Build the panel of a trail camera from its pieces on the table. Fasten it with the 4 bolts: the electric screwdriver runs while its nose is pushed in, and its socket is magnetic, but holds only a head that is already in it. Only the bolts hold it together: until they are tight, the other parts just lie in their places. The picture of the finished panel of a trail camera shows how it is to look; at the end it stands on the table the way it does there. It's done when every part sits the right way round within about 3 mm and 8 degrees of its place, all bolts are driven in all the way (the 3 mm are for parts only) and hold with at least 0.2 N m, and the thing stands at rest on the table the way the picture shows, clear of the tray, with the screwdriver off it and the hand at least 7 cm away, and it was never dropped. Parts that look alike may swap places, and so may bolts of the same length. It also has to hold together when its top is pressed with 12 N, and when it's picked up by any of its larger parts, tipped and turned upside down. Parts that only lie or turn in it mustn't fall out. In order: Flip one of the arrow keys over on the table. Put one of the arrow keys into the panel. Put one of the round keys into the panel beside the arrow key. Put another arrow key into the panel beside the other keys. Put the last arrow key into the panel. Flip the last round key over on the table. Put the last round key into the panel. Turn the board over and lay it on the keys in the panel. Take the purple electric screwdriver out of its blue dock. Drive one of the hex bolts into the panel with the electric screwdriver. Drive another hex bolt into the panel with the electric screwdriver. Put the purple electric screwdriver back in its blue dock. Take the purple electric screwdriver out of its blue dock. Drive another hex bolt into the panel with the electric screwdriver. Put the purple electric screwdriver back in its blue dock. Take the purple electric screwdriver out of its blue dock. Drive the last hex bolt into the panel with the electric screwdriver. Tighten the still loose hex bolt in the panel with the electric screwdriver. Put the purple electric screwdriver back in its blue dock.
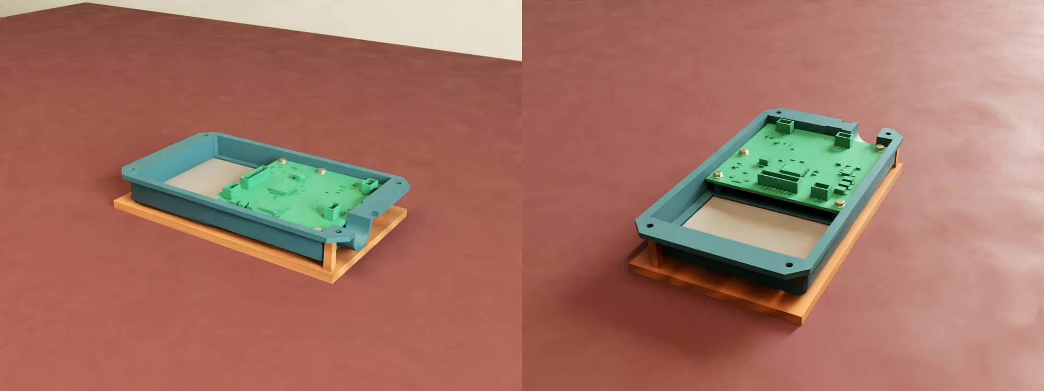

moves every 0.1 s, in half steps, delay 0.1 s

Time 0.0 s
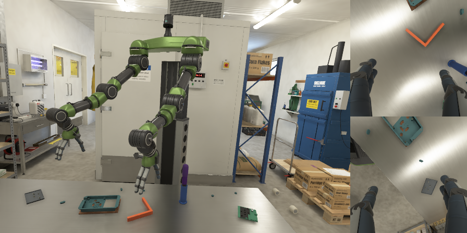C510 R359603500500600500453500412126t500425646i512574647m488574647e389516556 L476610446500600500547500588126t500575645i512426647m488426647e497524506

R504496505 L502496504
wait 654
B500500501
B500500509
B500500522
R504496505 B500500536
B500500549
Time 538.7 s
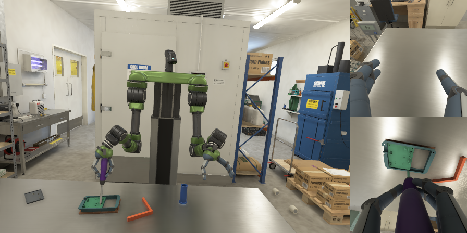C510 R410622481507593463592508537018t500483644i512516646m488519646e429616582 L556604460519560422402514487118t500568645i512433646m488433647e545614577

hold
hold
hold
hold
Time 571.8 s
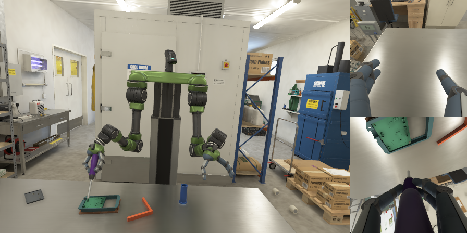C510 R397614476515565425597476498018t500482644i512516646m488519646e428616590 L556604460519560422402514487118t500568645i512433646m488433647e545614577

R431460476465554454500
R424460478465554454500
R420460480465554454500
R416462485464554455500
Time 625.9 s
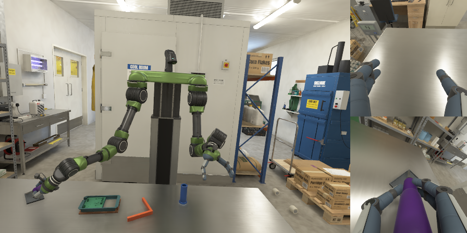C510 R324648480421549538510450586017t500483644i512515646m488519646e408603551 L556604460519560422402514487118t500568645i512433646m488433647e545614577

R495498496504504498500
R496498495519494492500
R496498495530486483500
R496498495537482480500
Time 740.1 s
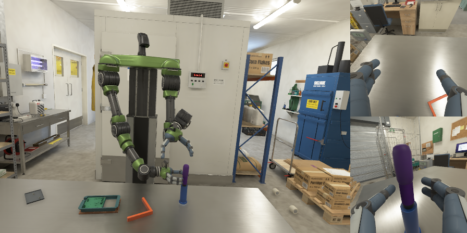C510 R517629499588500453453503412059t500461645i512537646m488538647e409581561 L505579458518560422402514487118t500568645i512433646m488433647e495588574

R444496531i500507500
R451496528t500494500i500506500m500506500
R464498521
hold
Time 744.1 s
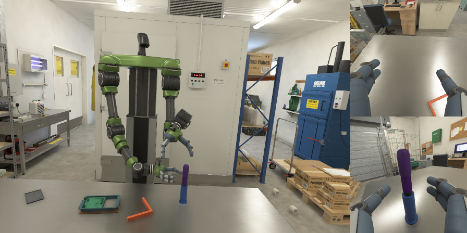C510 R507628503588500453453501412075t500453645i512546646m488546647e399586570 L505579458518560422402514487118t500568645i512433646m488433647e495588574

R444460475483506512500
R426450469478510516500
R412442461474512521500
R403436460472514521500
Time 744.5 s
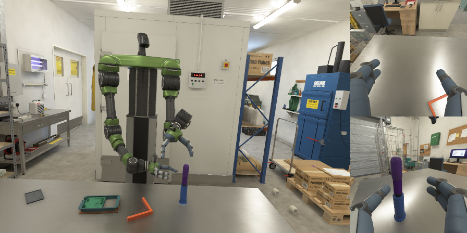C510 R498622499586502450450490414075t500453645i512546646m488546647e392588575 L505579458518560422402514487118t500568645i512433646m488433647e495588574

R400432457470514523500
R398430456470514523500
R398428456470514523500
R398428456470514523500
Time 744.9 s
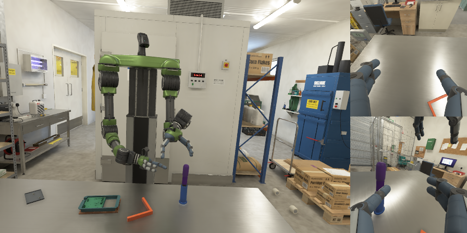C510 R481612491582504443447469421075t500453645i512546646m488546647e384590583 L505579458518560422402514487118t500568645i512433646m488433647e495588574

R398428459469514524500
R397430458469514524500
R397430458471514526500
R397428458472514524500
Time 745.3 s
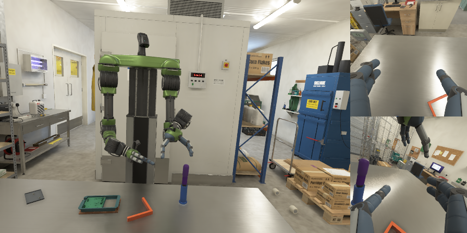C510 R465600484577504436447449432075t500453645i512546646m488546647e381591587 L505579458518560422402514487118t500568645i512433646m488433647e495588574

R398428456470514523500
R398428453470514523500
R399428452469514524500
R399428455469514524500
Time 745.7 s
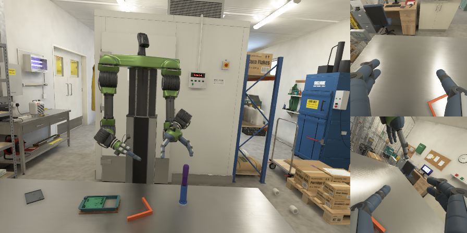C510 R448589476572503430450432446075t500453645i512546646m488546647e380591588 L505579458518560422402514487118t500568645i512433646m488433647e495588574

R400430457469514524500
R400430457469514524500
R400432457471514526500
R398432456472514524500
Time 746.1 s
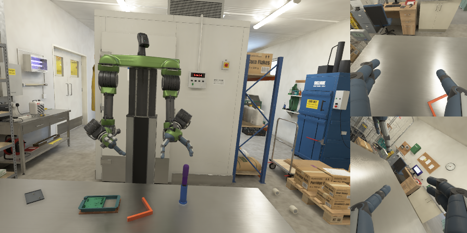C510 R432577468566500425457418462075t500453645i512546646m488546647e380591585 L505579458518560422402514487118t500568645i512433646m488433647e495588574

R398434456470514523500
R398432456470514523500
R400432457469514524500
R402432461472514524500
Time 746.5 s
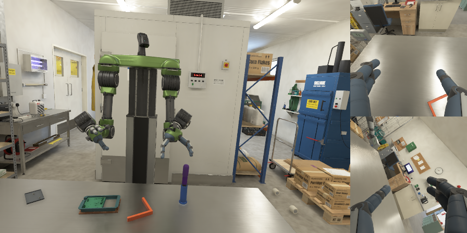C510 R415567460561496421467408480075t500453645i512546646m488546647e379590580 L505579458518560422402514487118t500568645i512433646m488433647e495588574

R406438465473512522500
R418446469477512518500
R435458474482510514500
R456470482487506510500
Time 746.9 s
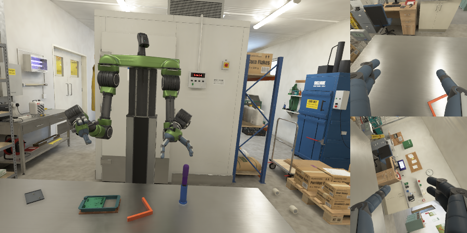C510 R400557454556491418477403495075t500453645i512546646m488546647e376589573 L505579458518560422402514487118t500568645i512433646m488433647e495588574

R474480491492504507500
R487490498495502504500
hold
hold
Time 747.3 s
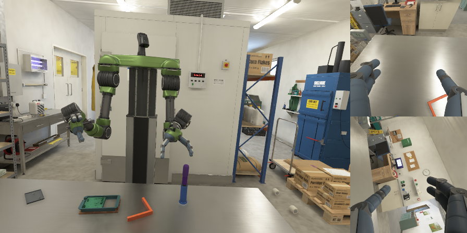C510 R396554452555489417481402500075t500453645i512546646m488546647e375588570 L505579458518560422402514487118t500568645i512433646m488433647e495588574

hold
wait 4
R505498504499500502500 L502494504
R514498505498496503500 L509488504496498499500
R532500511494492508500 L521476508493494500500
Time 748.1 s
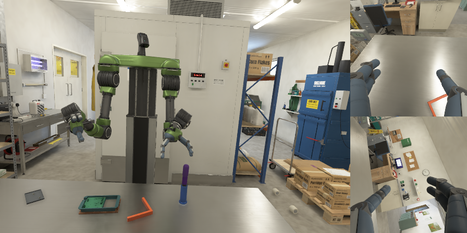C510 R396554452555489417482402501075t500453645i512546646m488546647e375588570 L505578458519560422402514487118t500568645i512433646m488433647e495588574

R552504517492486514500 L534464511487490498500
R575506526487480520500 L550446513481486498500
R595508533482474527500 L565430516477482498500
R607512540479470532500 L578418519472480497500
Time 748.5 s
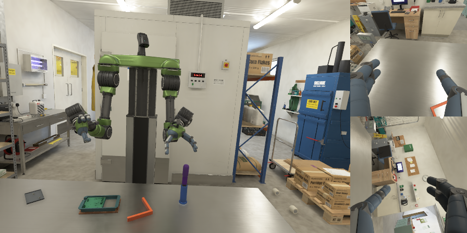C510 R405555454562490423489401505075t500453645i512546646m488546647e376589571 L511572459523554419403513481118t500568645i512433646m488433647e495589576

R616514542478466533500t500501500i500499500m500499500 L583410522471478496500
R619518544476464535500 L586408522470478497500
R618518546476464535500 L588406523470476497500
R616520549475462534500 L586404525468476496500
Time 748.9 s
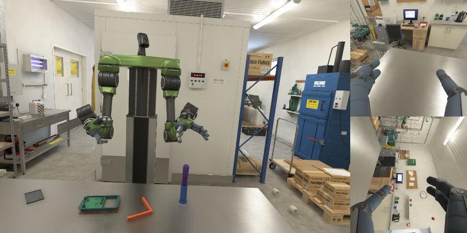C510 R424557461577494437506402517074t500454645i512545646m488545647e379589573 L525558462534540415406511467118t500568645i512433646m488433647e497589576

R616522552475462534500 L586402525468476496500
R614524555474460535500 L584406525468476496500
R612526557474460535500 L586408525468476496500
R608526559471458536500 L586408525469476494500
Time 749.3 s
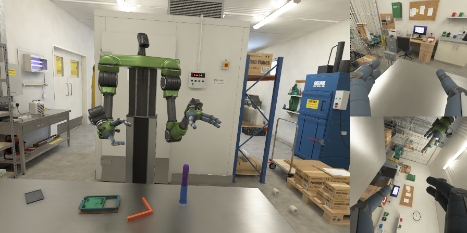C510 R443561470589502455519408534074t500454645i512545646m488545647e382589574 L539542466546525415411506454118t500568645i512433646m488433647e500588575

R608526559471458536500t500501500i500499500 L588406526469476494500
R606528559468456536500m500499500 L586406525471476496500
R607532557468456536500 L585406523468476496500
R607536557467454538500t500501500 L586408522468476496500
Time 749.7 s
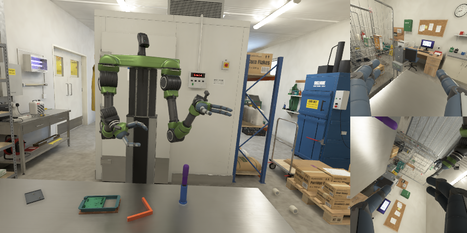C510 R461566480596515476526420554073t500454645i512544646m488545647e386589572 L554527469557509419418499442118t500568645i512433646m488433647e504587573

R607538557466452539500i500499500 L590408523468476496500
R605540556463452542500m500499500 L590408523468476496500
R604544555463452542500t500501500 L588408523468476496500
R599546551462450544500t500503500i500498500m500498500 L586412522470476497500
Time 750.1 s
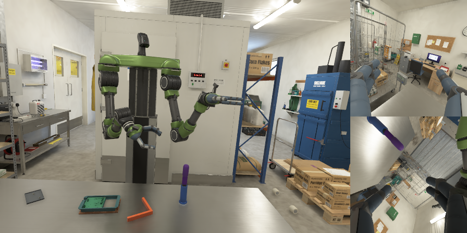C510 R479574489594534497524439575072t500455645i512544646m488544647e392587569 L569512473568495427426489433118t500568645i512433646m488433647e510584568

R592550547462450544500t500501500i500499500m500499500 L583412522471478496500
R586548539461450546500 L574420521472480497500
R583548532461450546500i500499500m500499500 L564428518475482496500
R580546527461450546500 L548444513482486497500
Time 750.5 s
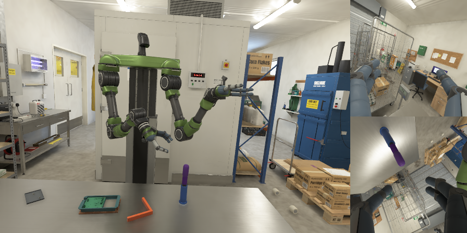C510 R494582497581557512513462592070t500456645i512543646m488543647e400585565 L583498476576482437435479427118t500568645i512433646m488433647e518581563

R576546522461452548500t500501500 L533460510487490498500
R569544514461452548500 L518474506
R566540509463452550500 L506486505496496499500
R559536504463452550500m500499500
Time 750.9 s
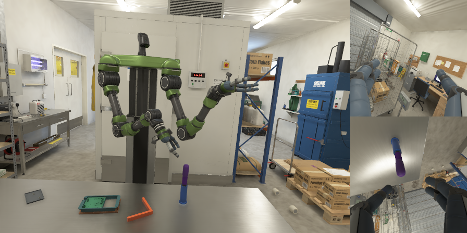C510 R506591500558580517493484599068t500457645i512542646m488543647e412580561 L589492477579477443438475425118t500568645i512433646m488433647e521578561

R556532502464452551500i500499500 L498496503
R550530500467454550500
R545524496469456552500
R538520493472458547500
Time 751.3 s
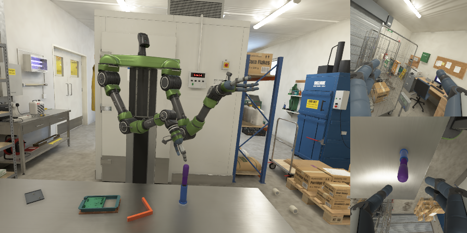C510 R515597500529595511469498595068t500457645i512542646m488542647e425572558 L590491478579477443439475425118t500568645i512433646m488433647e522578560

R532514491476464542500
R522510494482472534500
R514504495488480523500
R507502498492488514500
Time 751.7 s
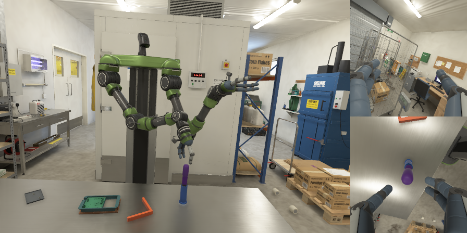C510 R520600498504600502451500587068t500457645i512542646m488542647e436564557 L590491478579477443439475425118t500568645i512433646m488433647e522578560

hold
hold
hold
hold
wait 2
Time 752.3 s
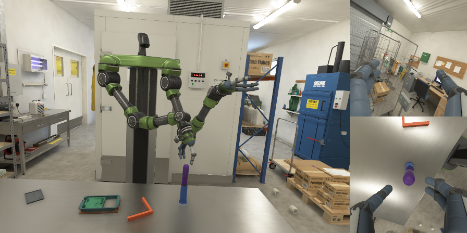C510 R521600498500600500447500585068t500457645i512542646m488542647e438561557 L590491478579477443439475425118t500568645i512433646m488433647e522578560

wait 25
R498500503
R498508503
R496520502t500501500i500499500
R496538502m500499500
R494554501m500500499
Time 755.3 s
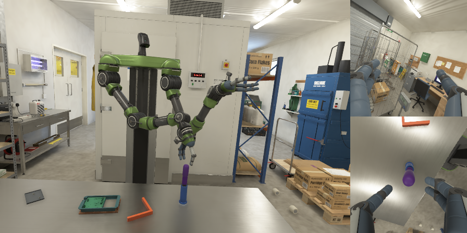C510 R521602498500600500447500585067t500458645i512541646m488542647e438561557 L590491478579477443439475425118t500568645i512433646m488433647e522578560

R496568502t500506500i500495500m500495500
R496576502t500514498i500490499m500490499
R498582503t500524495i500482498m500482498
R498582503t500524494i500480497m500480497
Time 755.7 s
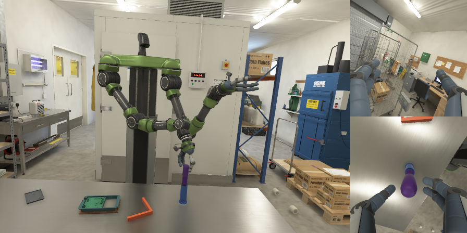C510 R520614498500600500448500585051t500467645i512535646m488535646e437563557 L590491478579477443439475425118t500568645i512433646m488433647e522578560

R498576503t500493502i500503501m500502501
R498568503t500487504i500506502m500506502
R495558504t500485504i500507502m500508502
R498538503t500497501i500501500m500501500
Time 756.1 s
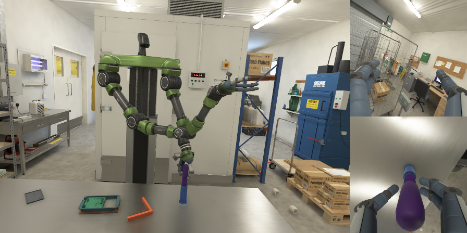C510 R520626498500600500447500585045t500469645i512531646m488531647e437563557 L589491478579477443439475425118t500568645i512433646m488433647e522578560

R498524503t500502500i500499500m500499500
R498514503
hold
hold
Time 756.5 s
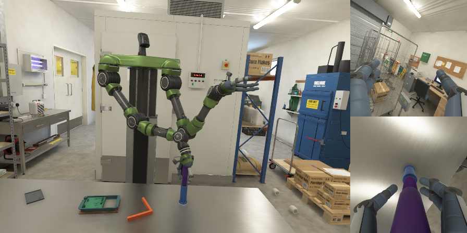C510 R520631498500600500447500585045t500468646i512530647m488531647e437562557 L590491478579477443439475425118t500568645i512433646m488433647e522578560

hold
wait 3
Rt500505500i500495500m500495500
hold
Rt500505500i500495500m500495500
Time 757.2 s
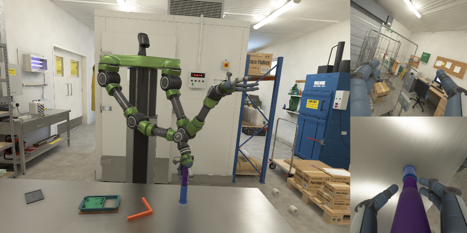C510 R520631498500600500448500585040t500471646i512528647m488528647e437562557 L590491478579477443439475425118t500568645i512433646m488433647e522578560

Rt500505500i500495500m500495500
Rt500505500i500495500m500495500
Rt500505500i500495500m500495500
Rt500505500i500495500m500495500
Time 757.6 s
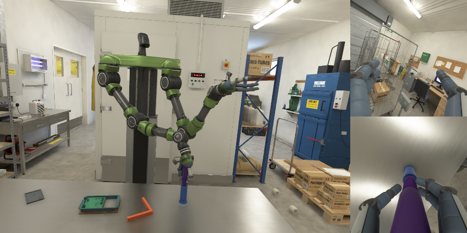C510 R520631498500600500448500585028t500477646i512522647m488522647e437562557 L590491478579477443439475425118t500568645i512433646m488433647e522578560

Rt500505500i500495500m500495500
Rt500502500i500501500m500499500
Rt500511496i500491497m500491497
Rt500522490i500482493m500482493
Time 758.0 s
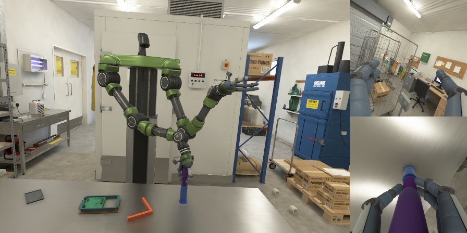C510 R520631498500600500448500585023t500480646i512521647m488520647e437562557 L589491478579477443439475425118t500568645i512433646m488433647e522578560

Rt500530483i500475489m500475489
Rt500528485
Rt500528485i500475490
Rm500476490
hold
hold
hold
hold
hold
Ri500475489
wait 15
Rt500527486m500476489
hold
hold
hold
Rt500526487i500476490m500477490
Rt500513495i500488496m500489496
Rt500499500i500500501m500500501
Rt500498500i500502500m500502500
Rt500498500i500503500m500502500
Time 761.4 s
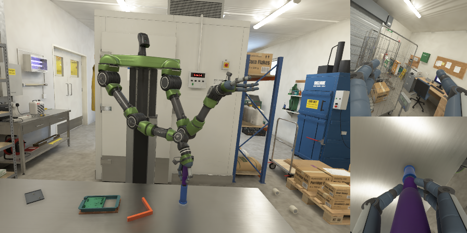C510 R520631498500600500448500585021t500482645i512520647m488519647e437562557 L590491478579477443439475425118t500568645i512433646m488433647e522578560

Rm500502499
Rt500499500
hold
hold
